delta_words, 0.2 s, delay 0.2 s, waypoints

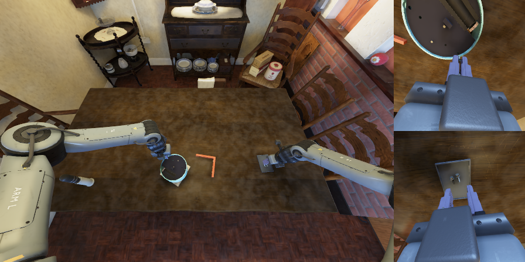R 448 821 218, -4 100 9, -99 -3 -15, 34. L -185 747 232, -1 100 0, -100 -1 -9, 7. Base. Head 0 62. Camera 879, 0 88 47, 100 0 0

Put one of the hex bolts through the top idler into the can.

R right 12 down 7 away 2 tipnear 1 ccw 5 tipright 2 L up 1 ccw 1 close 7 B500499500 E502501
